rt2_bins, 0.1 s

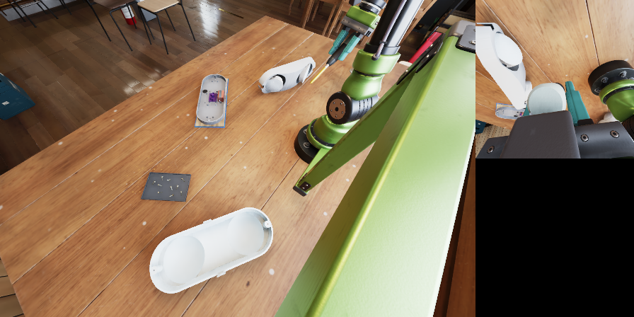R 136 -264 193, 11 35 -93, -96 29 0, 34. Camera 21 451 527, 30 -36 -88, -77 -64 0

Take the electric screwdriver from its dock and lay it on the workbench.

0 132 147 124 138 126 137 252
